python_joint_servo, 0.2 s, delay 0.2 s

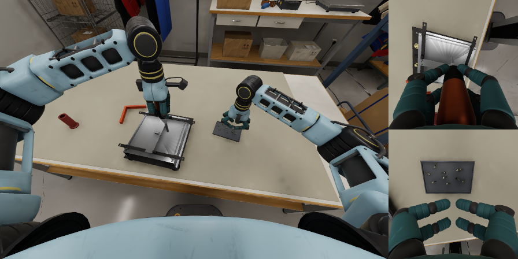R joints 60 41 -65 95 68 -96 158, 494 -188 103, 0 0 -100, -34 -94 0, 7, tips 19 -12 109, 19 12 109, -19 12 109, -19 -12 109. L joints 95 37 -81 105 99 -102 70, 432 112 269, -4 2 -100, -100 0 4, 12, tips 19 15 130, 19 -14 130, -19 -5 130, -19 5 129. Torso joints 678. Base. Head 0 55. Camera 127 0 607, 57 0 -82, 0 -100 0
right.servo_j([1.049, 0.717, -1.139, 1.664, 1.190, -1.670, 2.763])
right.gripper.move(0.007)
right.move_thumb(0.019, -0.012, 0.109)
right.move_index(0.019, 0.012, 0.109)
right.move_middle(-0.019, 0.012, 0.109)
right.move_ring(-0.019, -0.012, 0.109)
left.servo_j([1.660, 0.638, -1.413, 1.831, 1.726, -1.786, 1.217])
left.gripper.move(0.012)
left.move_thumb(0.019, 0.015, 0.130)
left.move_index(0.019, -0.014, 0.130)
left.move_middle(-0.019, -0.005, 0.130)
left.move_ring(-0.019, 0.005, 0.129)
torso.move(0.678)
base.move(0.000, 0.000, 0.000)
head.move(-0.001, 0.961)

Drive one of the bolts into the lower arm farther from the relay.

right.servo_j([1.047, 0.724, -1.151, 1.650, 1.190, -1.650, 2.644])
right.move_middle(-0.019, 0.013, 0.108)
left.servo_j([1.661, 0.607, -1.413, 1.815, 1.725, -1.785, 1.231])
left.gripper.move(0.000)
left.move_thumb(0.018, -0.013, 0.115)
left.move_index(0.030, 0.027, 0.096)
left.move_middle(-0.019, 0.034, 0.095)
left.move_ring(-0.019, -0.033, 0.096)
